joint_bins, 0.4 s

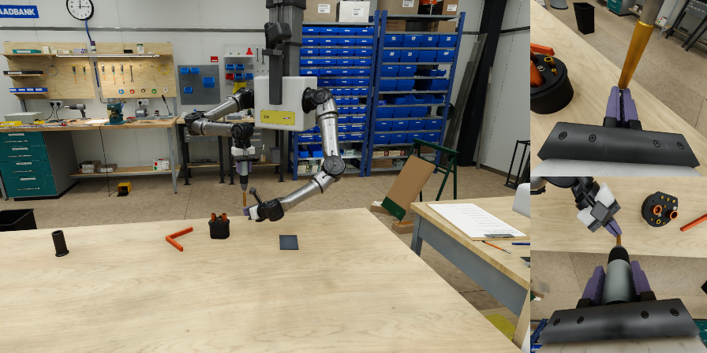R joints 74 13 -87 99 74 -91 -147, 456 33 285, 1 0 -100, 79 -61 0, 37. L joints 35 26 -66 67 -51 58 -105, 460 47 84, -18 -93 -31, -98 19 1, 3. Torso joints 463. Base. Camera 1534 801 689, -81 -49 -32, -52 86 -1

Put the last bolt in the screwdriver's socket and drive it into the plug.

126 128 131 129 126 125 160 1 128 128 128 128 128 128 128 1 128 128 128 128
